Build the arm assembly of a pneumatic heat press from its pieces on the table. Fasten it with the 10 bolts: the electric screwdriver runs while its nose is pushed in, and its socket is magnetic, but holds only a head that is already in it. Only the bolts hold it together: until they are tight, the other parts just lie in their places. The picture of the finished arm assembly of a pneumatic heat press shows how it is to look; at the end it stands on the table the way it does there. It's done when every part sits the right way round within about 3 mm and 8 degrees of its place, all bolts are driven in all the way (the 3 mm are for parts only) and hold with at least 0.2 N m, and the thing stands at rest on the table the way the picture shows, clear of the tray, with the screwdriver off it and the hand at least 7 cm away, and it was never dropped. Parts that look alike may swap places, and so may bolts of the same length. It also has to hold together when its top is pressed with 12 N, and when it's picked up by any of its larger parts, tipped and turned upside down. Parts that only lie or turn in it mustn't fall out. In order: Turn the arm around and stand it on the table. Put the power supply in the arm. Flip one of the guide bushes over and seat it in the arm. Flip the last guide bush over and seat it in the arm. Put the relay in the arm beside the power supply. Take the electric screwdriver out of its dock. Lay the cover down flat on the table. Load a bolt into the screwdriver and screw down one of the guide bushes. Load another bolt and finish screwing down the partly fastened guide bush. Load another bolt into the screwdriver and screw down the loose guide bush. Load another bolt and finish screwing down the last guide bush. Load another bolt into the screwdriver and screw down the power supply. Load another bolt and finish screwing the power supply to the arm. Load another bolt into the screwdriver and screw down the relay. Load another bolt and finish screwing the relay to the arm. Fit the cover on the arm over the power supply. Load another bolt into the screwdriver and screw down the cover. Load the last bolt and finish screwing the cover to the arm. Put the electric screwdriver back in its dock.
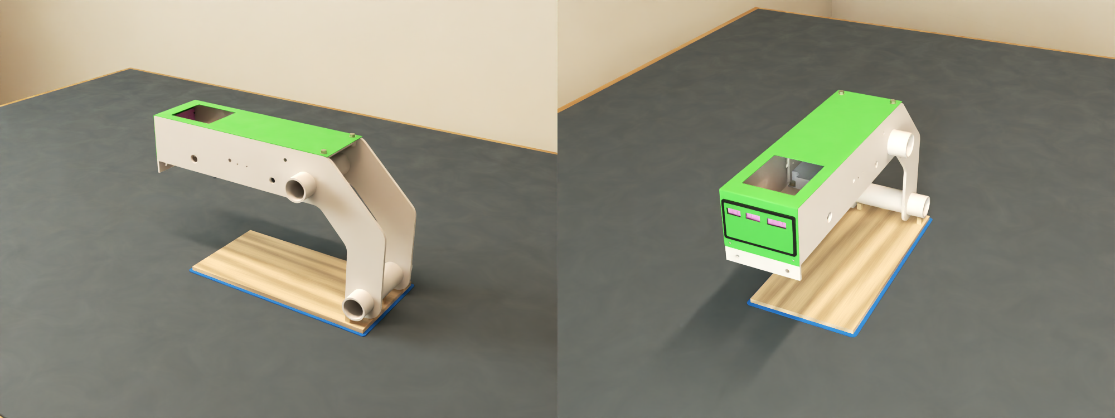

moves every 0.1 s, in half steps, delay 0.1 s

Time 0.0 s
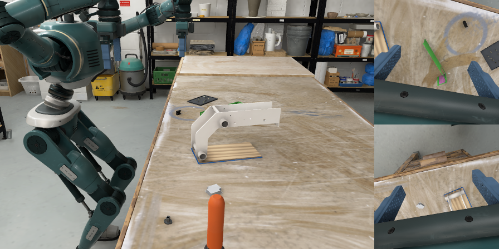C523 R442555500500600500506500600110e387518453 L498561582500600500505500600110e465527646

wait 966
R498498492502500502500
R496494482506500502500
R494494464518500504500
R494498446530502506500
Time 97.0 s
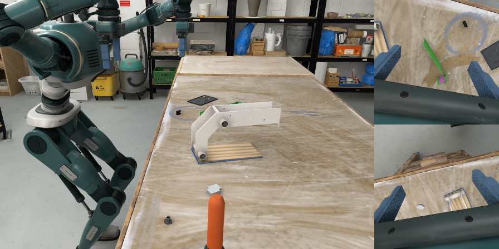C523 R441554498499600504506496600110e386524451 L498561582500600500505500600110e465527646

R502510440540502504500
R516526446550504502500
R538542468550506500500
R558556492546508498500
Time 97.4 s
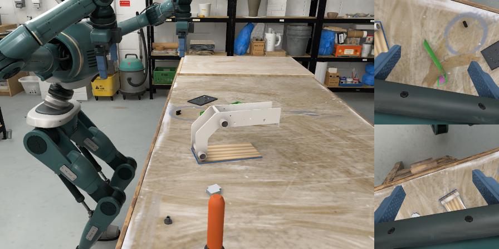C523 R443557486498593535509465593110e386548445 L498561582500600500505500600110e465527646

R572558518536510498500
R578558538524510498500
R578552554512510498500
R576550562502508498500
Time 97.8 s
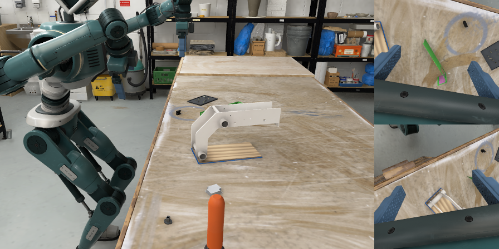C523 R458569491501583556514444582110e388541446 L498561582500600500505500600110e465527646

R572548564488502498500
R566548562476498498500
R552542550462494498500
R538534530450492498500
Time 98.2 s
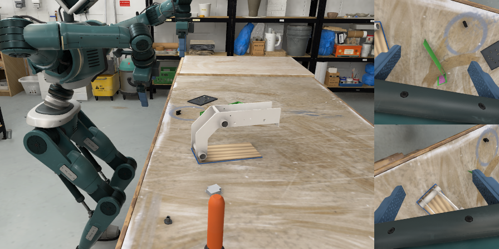C523 R472579504502588547514453587110e403520455 L498561582500600500505500600110e465527646

R524522506444490498500
R512508486446490498500e540444554
R506500476458492498500e524470532
R502496478472496500500e512488516
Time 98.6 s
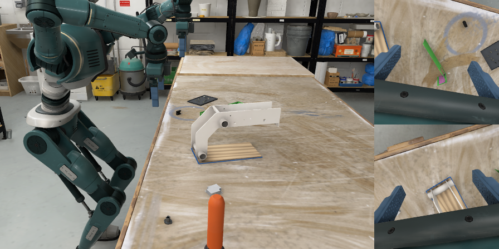C523 R477583503500599510507490599110e413508466 L498561582500600500505500600110e465527646

R500498486484498500500
hold
hold
hold
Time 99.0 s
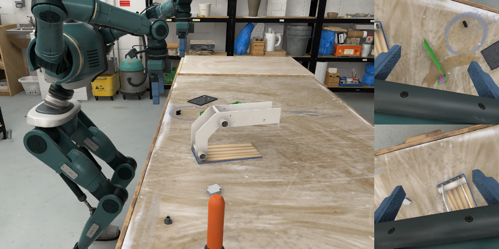C523 R477583501501600500506500600110e413507467 L498561582500600500505500600110e464527646

hold
R500500500
B500498500
B501495500
B501491500
B501488500
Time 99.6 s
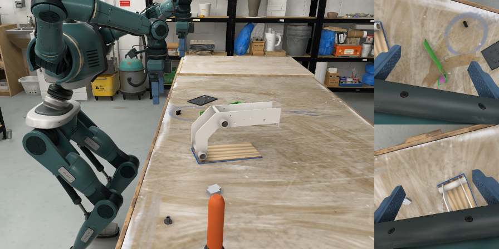C523 R477583500501600500506500600110e414507465 L498561581500600500505500600110e465527644

B502486500
B502484500
B503481500
B503479499
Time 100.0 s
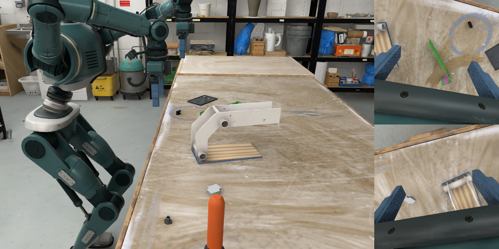C523 R478583493501600500506500600110e414507458 L499561575500600500505500600110e465527637

B503476499
B503474500
B504472500
B504470500
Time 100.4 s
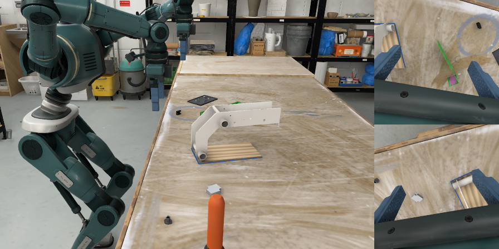C523 R478583483501600500506500600110e415507447 L499561564500600500505500600110e466527627

B504467499
B504466499
B505464500
B505464500
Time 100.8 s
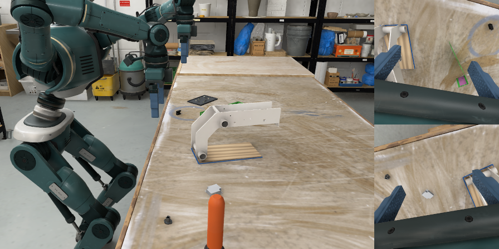C523 R479583468501600500506499600110e416507433 L500561550500600500505500600110e467527612

B505462500
B505461499
B505461499
B505460499
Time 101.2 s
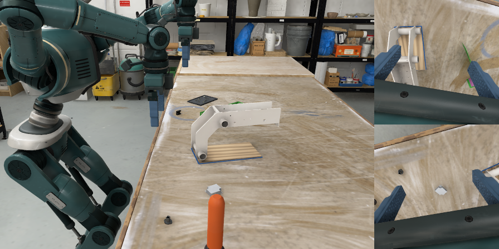C523 R480583452501600500506500600110e417507416 L502561533500600500505500600110e469527595

B505459500
B505459500
B505459500
B505459499
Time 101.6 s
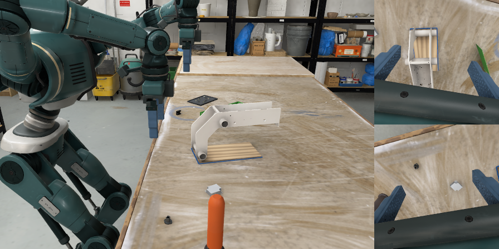C523 R482583435501600500506499600110e418507399 L503561516500600500505500600110e470527578

B506460499
B506460499
B505461500
B504462500
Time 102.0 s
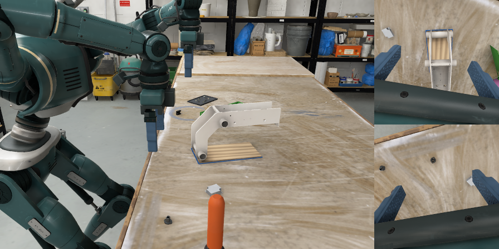C523 R483583417501600500506500600110e419507382 L504561498500600500505500600110e471527561

B505463500
B505464499
B505465499
B504468500
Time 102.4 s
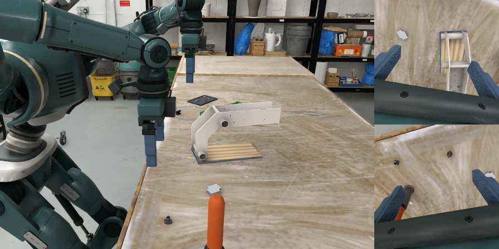C523 R484583401501600500507500600110e420507366 L505561482500600500506500600110e473527545

B504470500
B503471500
B503473500
B503476500
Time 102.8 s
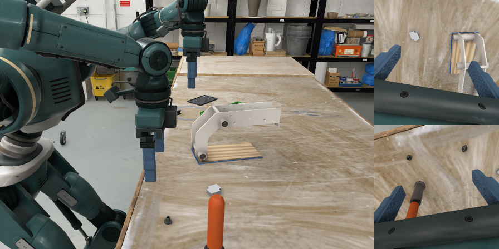C523 R485583389501600500507499600110e420507354 L506561470500600500506500600110e473527533

B503478499
B503480499
B502483500
B502486500
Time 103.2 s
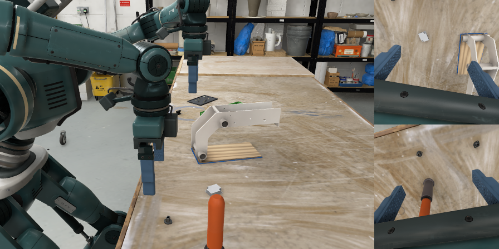C523 R485583379501600501507499600110e421507345 L507561460500600500506500600110e474527524

B501489500
B501491500
B501494500
B501497500
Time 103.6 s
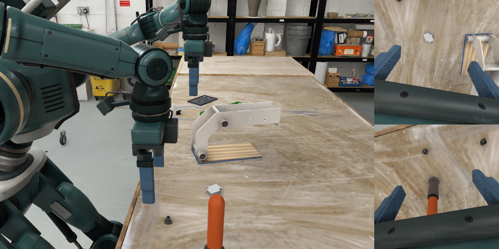C523 R485583375501600500507499600110e421507341 L507561456500600500506500600110e474527520

hold
hold
hold
hold
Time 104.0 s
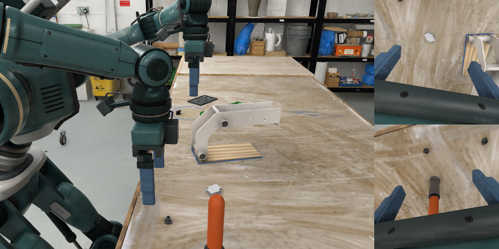C523 R485583374501600500507500600110e421507341 L507561455500600500506500600110e474527520

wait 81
L502500502
L506504510
L512508522500498500494e496496518
L525514540500494500500
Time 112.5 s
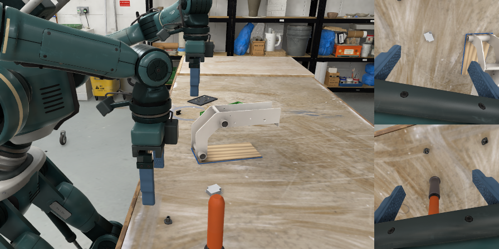C523 R485583374501600500507500600110e421507341 L508562457500600500505500600106e474527521

L535518556500492500500
L541524569500490500500
L543526579500490500500
L545528583500490500500
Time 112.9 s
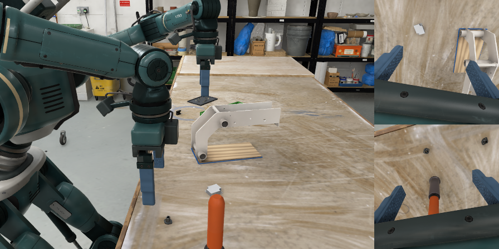C523 R485583374501600500507499600110e421507341 L516567471500600500498500600104e473530530

L545528583500490500500
L547528583500490500500
L547530581500490500500
L547532581502490500500
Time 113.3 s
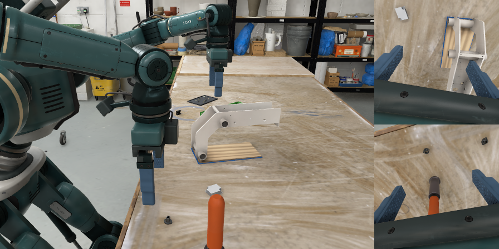C523 R485583374501600500507499600110e421507341 L526573489500600500491500600104e472535539

L545534581502490500500
L545536577500490500500
L543540571500490498500
L537544558500490498500
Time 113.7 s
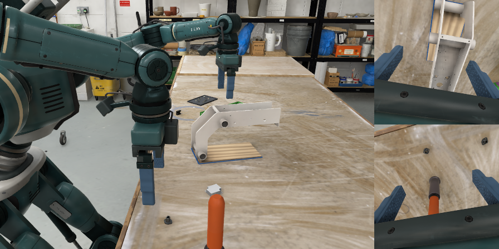C523 R485583374501600500507500600110e421507341 L536581505500600500484500599104e471539543

L531546546502492500500
L520536532502494500500
L510524516
L504512506
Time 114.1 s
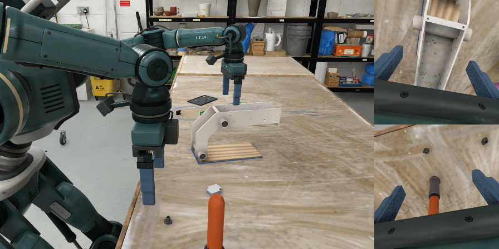C523 R485583374501600500507500600110e421507341 L540588513500600501480499598104e472543543

hold
hold
hold
hold
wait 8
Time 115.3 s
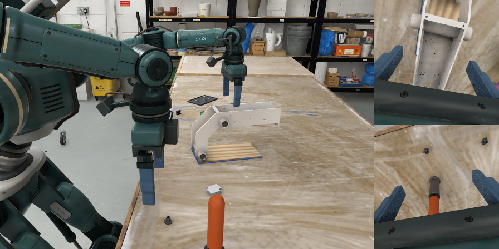C523 R485583374501600500507500600110e421507341 L540589513500600501480499598104e472543543

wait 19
L500502500
L502508502
L500514502498500500500
L498520502
L498530500
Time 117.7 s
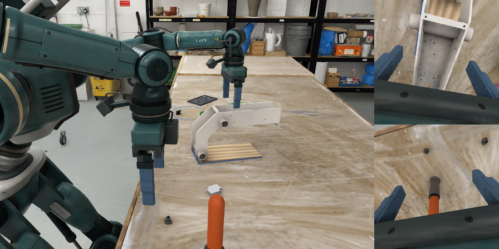C523 R485583374501600500507500600110e421507341 L540591513500600500480500598104e472544544

L498540500
L498546498
L498546500
L500544500
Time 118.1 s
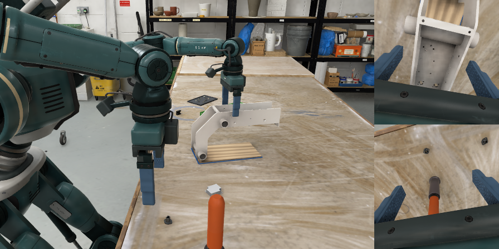C523 R485583374501600500507500600110e421507341 L540601513500600500480500598104e471548545

L502534500
L500522500e500502502
Re500500500 L500512500
Le498498502
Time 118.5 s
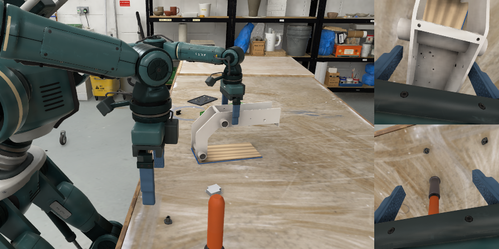C523 R485583374501600500507500600110e422506341 L540606513500600500480500598104e472550546

Re496510500
Le498492502
Re498508500 L498502500500500500460
L502498500498500500460e500494500
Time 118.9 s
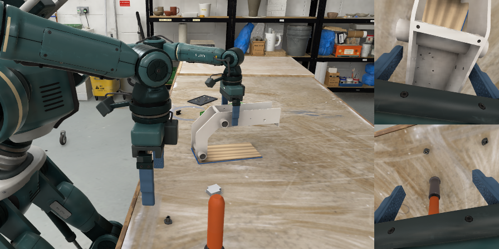C523 R486583374501600500507500600110e422506341 L540606513501600500480500598102e471550546

Re496510502 L500504502500500500460
L502496500500500500460e500492500
Re498508500 L498504500500500500460
L502498500500500500460e500494500
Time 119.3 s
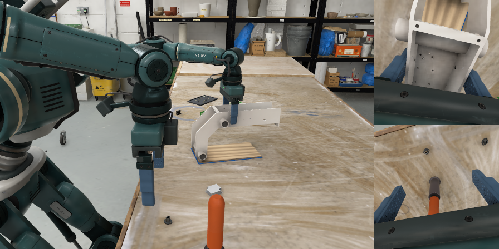C523 R486582374501600500507500600110e422506341 L540606513500600500479500598074e471550546

Re498510500 L500500498500500500490
L500500500498500500490e498494502
L500500498498500500490
hold
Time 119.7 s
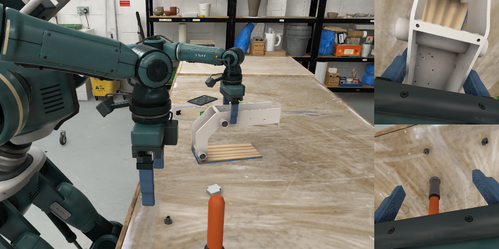C523 R485583374501600501507499600110e421507341 L540606513500600500479500598074e471550545

hold
hold
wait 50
R496504496502506498500 L500496498
R488510492504512498500 L502492498
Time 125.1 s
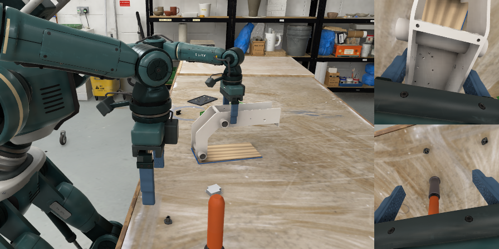C523 R485583374501600501508499600110e421507341 L540606513500600500479500598074e472550545

R474518488510524496500 L502486498
R462528489516536492500 L502476498
R448536497524544492500 L502462498
R438540507532548492500 L502450498498498500500
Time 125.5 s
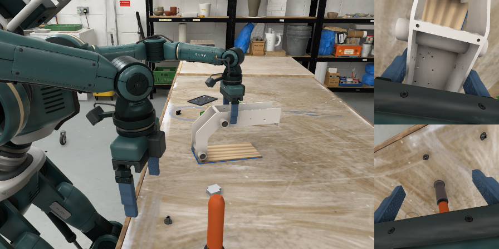C523 R478589373507599511531487594110e410514332 L540606513500600500479500598074e471549546

R440536523536542494500 L502444498498494500500
R448528537538534495500e429586457 L500444498500490496500
R455522551542528497500e436574471 L498454502500486496500
R461510567550522497500e444554483 L496464502500478498500
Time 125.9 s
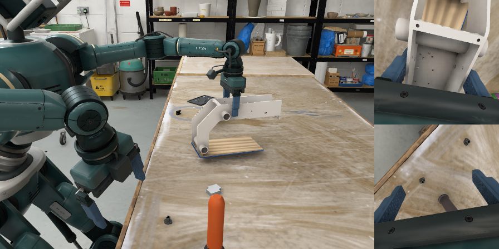C523 R467595380517592535554462575110e394531323 L540598513501600499473501596074e471546545

R469502578558514497500 L494472502500470500500
R485498582560504499500 L494474502500466500500
R501502578554494501500 L492476504500466500500
R515514570540486505500 L490478504500468500500
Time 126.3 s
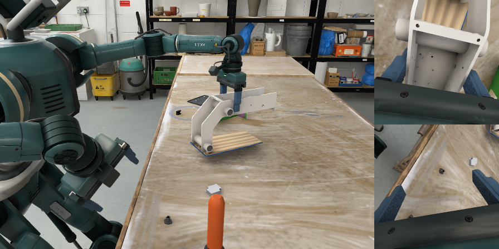C523 R464595397519570568556435551110e391542320 L539595514500600500450500587074e471545546

R521526560528480510500e566668499 L490480502500470500500
R523542558510476514500e590670523 L490480502500468500500
R525556562492472518500 L488480504500466500500
R525568558472476518500 L488482506500464500500
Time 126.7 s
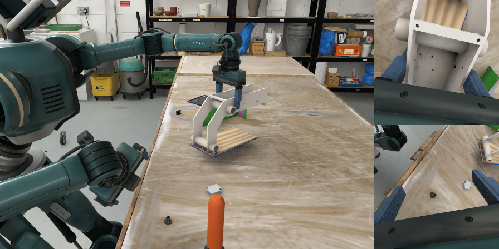C523 R469603410499565576554436554110e409577324 L537594515500600500430500571074e469545548

R527572550458482517500 L488482506500466500500
R528570536448488511500 L488482502500466500500
R532566524440492507500 L488482502500464500500
R538556508438498497500 L488482504500464500500
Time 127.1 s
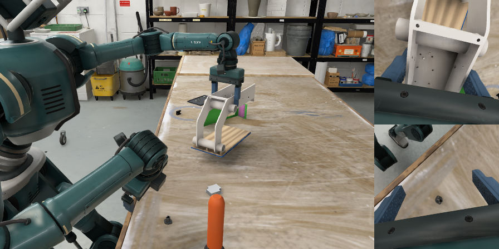C523 R476619418485587548553466578110e433588339 L534593516500600500413500550074e468544551

R544544497440504489500 L486482504500466498500
R546530491446506483500 L486482504500466498500
R546518489452506481500 L486482504500464500500
R536510490466506484500 L488484506500464502500
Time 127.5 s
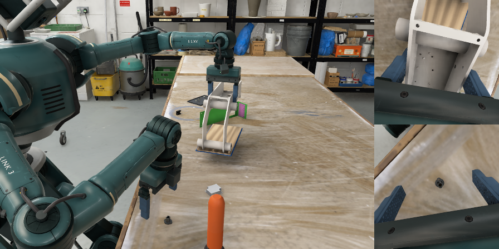C523 R486626417495599510554494584110e448586350 L532593518500600500403500524074e466544553

R522504492480504488500 L486486504500466500500e492492510
R508500494490502494500 L486486502500466498500
L486484504500464500500
L488484504500464500500
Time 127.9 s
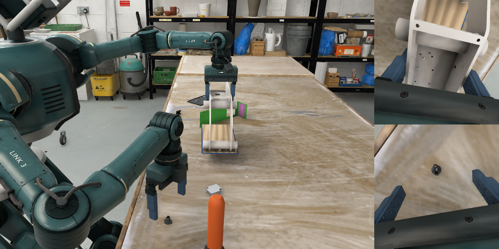C523 R489627416500600500555500583110e450585353 L529593519500600501400500497074e465543556

L488484504500464500500
L488484504498466498500
L488486504498466500500
L488486504500464500500
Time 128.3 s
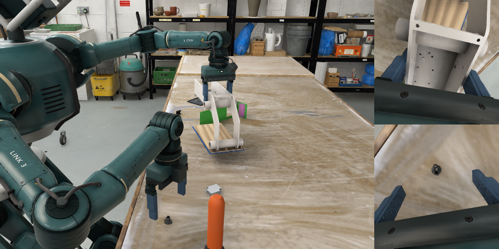C523 R489627416500600500555500583110e450585353 L527593520500600500405500470074e463543558

L488486504502464500500e492492508
L486486504500466500500
L486486504498466500500
L486488504500464500500
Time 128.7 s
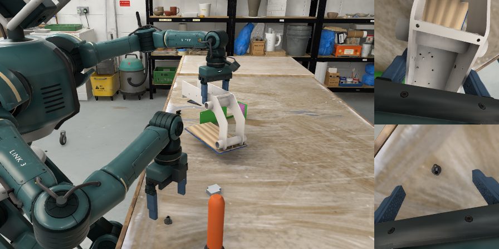C523 R489627416500600500555500583110e450584353 L524593521499600500416500445074e461543560

L490488506500464498500
L488490504500464498500
L488490504500464500500e492494508
L486492502500466502500
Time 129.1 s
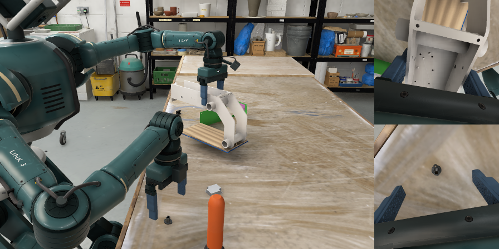C523 R489627416500600500555500583110e450584353 L522594521500600500435500424074e460543562

L488490502500466500500
L488492502500466500500
L490492504500464500500
L490492502500464500500
